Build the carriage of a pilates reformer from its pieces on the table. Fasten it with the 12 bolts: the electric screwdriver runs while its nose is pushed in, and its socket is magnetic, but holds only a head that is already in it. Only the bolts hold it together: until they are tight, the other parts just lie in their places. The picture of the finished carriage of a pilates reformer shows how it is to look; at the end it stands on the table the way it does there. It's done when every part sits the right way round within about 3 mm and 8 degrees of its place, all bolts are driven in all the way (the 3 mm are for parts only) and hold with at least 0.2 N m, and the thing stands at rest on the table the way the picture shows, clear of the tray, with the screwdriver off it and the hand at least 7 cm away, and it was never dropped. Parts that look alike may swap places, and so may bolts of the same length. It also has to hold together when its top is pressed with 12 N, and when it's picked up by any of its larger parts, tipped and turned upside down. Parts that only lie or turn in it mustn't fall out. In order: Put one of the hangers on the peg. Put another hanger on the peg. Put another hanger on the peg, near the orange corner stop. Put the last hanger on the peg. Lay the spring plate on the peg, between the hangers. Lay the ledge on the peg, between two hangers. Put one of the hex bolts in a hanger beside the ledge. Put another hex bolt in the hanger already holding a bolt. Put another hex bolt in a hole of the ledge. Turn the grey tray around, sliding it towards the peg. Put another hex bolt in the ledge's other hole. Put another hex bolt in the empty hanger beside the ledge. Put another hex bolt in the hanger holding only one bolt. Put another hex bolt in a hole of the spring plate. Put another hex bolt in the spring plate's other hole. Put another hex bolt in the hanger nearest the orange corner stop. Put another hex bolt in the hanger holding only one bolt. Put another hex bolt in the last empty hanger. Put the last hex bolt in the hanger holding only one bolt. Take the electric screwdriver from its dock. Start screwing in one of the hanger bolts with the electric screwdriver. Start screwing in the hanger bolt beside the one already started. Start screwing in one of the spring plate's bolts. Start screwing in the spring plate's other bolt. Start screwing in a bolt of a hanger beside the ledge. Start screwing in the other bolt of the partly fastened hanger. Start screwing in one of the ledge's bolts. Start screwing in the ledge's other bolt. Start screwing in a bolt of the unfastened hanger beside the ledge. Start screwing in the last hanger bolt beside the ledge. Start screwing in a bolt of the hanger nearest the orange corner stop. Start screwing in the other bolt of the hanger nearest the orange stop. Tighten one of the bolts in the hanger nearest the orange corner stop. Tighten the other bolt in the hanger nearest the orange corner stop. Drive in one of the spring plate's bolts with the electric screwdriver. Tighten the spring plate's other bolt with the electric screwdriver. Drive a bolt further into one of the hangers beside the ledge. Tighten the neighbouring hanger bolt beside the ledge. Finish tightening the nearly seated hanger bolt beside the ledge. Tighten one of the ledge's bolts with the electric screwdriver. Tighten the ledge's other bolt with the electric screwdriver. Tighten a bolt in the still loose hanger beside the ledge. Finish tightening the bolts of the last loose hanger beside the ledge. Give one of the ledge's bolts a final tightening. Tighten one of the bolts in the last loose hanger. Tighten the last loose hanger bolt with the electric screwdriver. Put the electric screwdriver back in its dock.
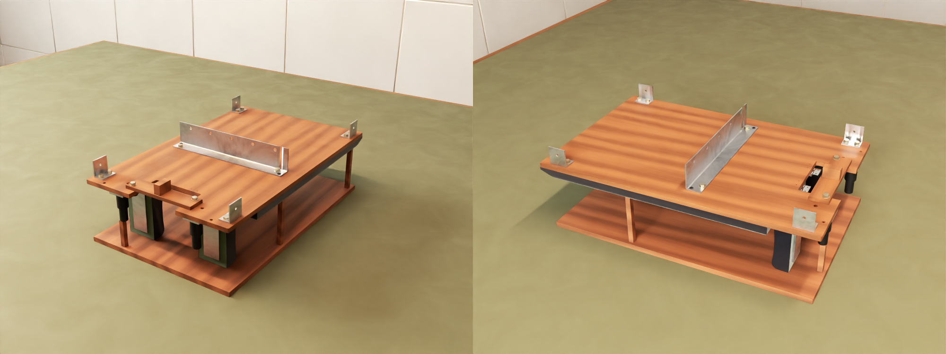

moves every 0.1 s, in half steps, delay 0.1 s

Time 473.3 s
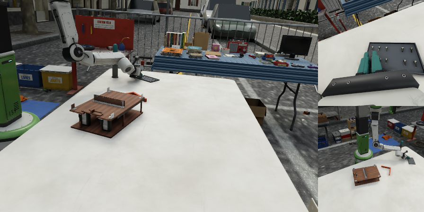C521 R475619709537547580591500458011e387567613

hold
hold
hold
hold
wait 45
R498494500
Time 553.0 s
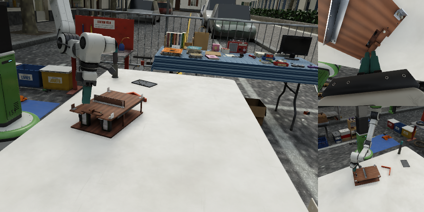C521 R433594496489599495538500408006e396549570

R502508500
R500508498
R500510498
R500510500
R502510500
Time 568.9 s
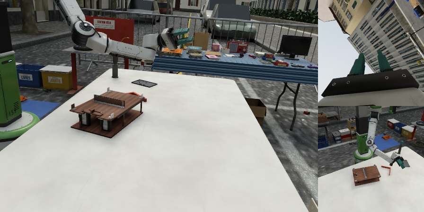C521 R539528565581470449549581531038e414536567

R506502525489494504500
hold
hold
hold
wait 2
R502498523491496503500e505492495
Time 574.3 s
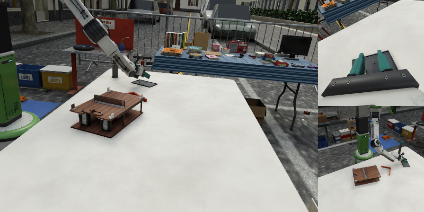C521 R487611676555547569578500437038e426533577

R500506500
R502510500
R502510500
R502510500
R502510500
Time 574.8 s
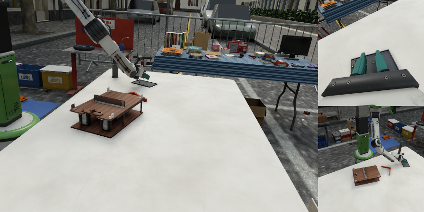C521 R487613676555547569578500437024e428533578

R500510500
R500510500
R502510500
R502510498
R500508498
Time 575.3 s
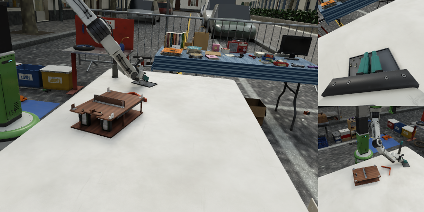C521 R488616676555547569578500437010e429532581

R500508500
R502510500
R500510500
R500508500
R500506500
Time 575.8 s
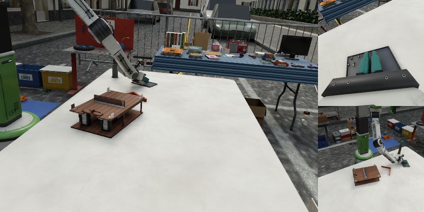C521 R488618676555547569578500437010e431532583

R502506500
R502504500
R500504502
R500504500
R500500500
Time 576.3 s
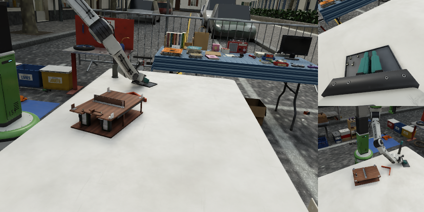C521 R488619676556546569578500437010e431533584

hold
hold
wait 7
R498498502
R496496501500498500490
hold
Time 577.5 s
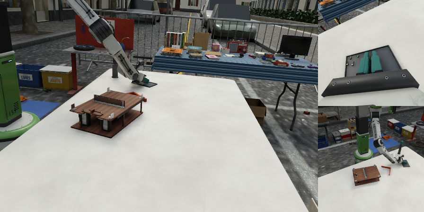C521 R488619676555547569578500437010e431533584

R500498500500500500500
hold
hold
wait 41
R500496500
R500488500
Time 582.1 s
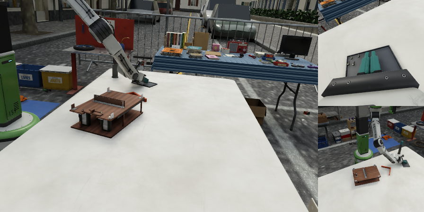C521 R488619676555547569578500438006e431532584

R503474494
R506464487500502502500
R511464469495504505500
R517470450492506509500
R524480429490510510500
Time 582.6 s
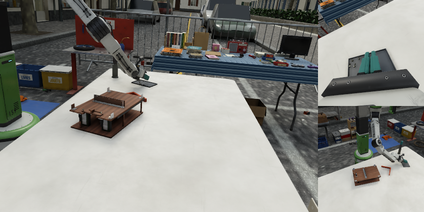C521 R489613674555548568578500437006e429531577

R529494416490512512500
R526504407489512514500
R525508403487514514500e514448468
R519506400487516514500
R516500397487516516500
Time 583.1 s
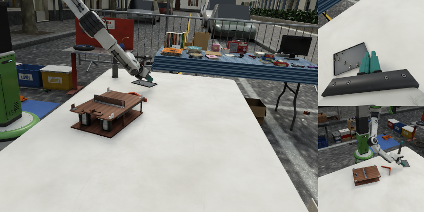C521 R496611650555562556570503428006e426523566

R512494398489514516500
R507490400489514516500
R504492397489516516500
R502492397489518514500
R496492394489518514500
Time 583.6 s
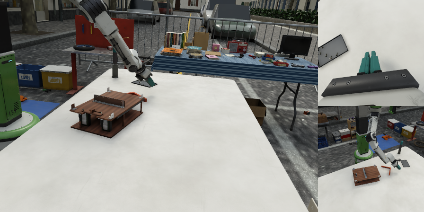C521 R498610623552575541558504419006e428506558

R490490393489516516500
R485492398491516517500
R482492404491518517500
R478492403491518517500
R474488402491518517500
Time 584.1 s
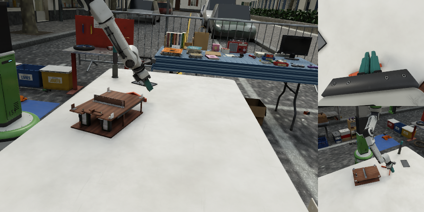C521 R495607595546585526543504410006e425493551

R470478403493518517500e467468470
R469468407493518515500e457468466
R467460411493518515500e452470463
R463456419493516515500e446474462
R461456420493516515500e439482463
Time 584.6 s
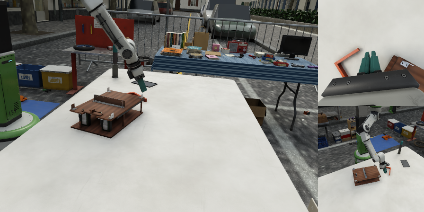C521 R487601569536592513527503404006e416484542

R457458418495518515500e435492466
R453474419495518515500e432508470
R452490416493520515500e437524477
R447498418495520517500e443526480
R443492417495522517500
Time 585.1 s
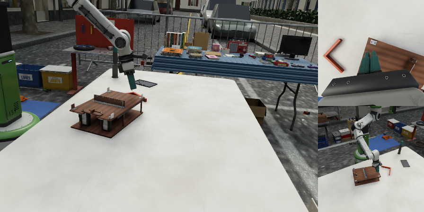C521 R475593547524597503510501400006e398484534

R440486423495520517500
R442474425495520515500
R439478433495520515500e461488489
R434480438495520515500e455498490
R431492441495520515500
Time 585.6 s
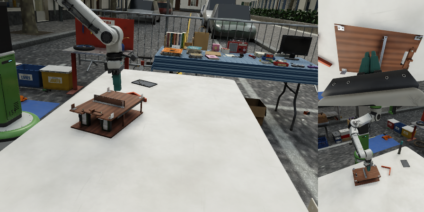C521 R461589528510599496492497400006e387481530

R429508441495520515500
R425522442497522518500e468522496
R421516440497524518500
R418510445497522516500e468514496
R425504452497520516500e468510498
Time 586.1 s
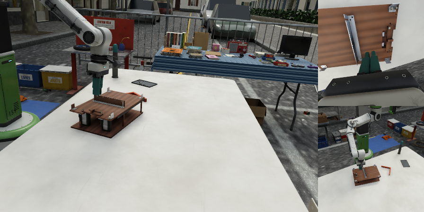C521 R439590510492599493471491405006e378484529

R437502463498518512500e470516499
R456500474498514510500
R474498485
R491498494
hold
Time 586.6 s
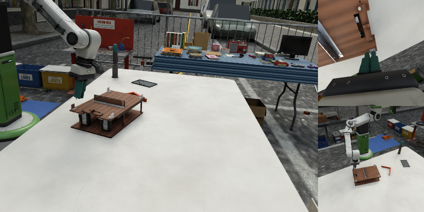C521 R424591501481598493460486410006e371486529

hold
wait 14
R500500500
R500504500
R500510500
R498512500
